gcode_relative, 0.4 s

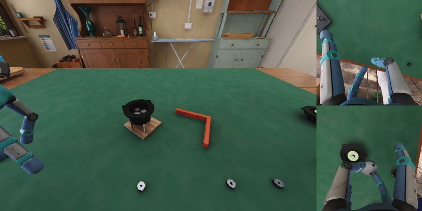R 391 -612 134, -4 1 -100, -48 87 3, 26, tips 0 -19 122, 76 0 122, 0 20 122, -76 0 121. L 299 241 126, 0 0 -100, 87 -50 0, 17, tips 0 15 123, 93 0 111, 0 -15 123, -95 0 110. Base. Head -3 35. Camera 165 -5 295, 82 -5 -58, -6 -100 0

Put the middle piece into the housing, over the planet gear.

T1 G91 G1 X30.0 Y60.0 Z18.7 A1.1 B0.4 C12.9 S11.7
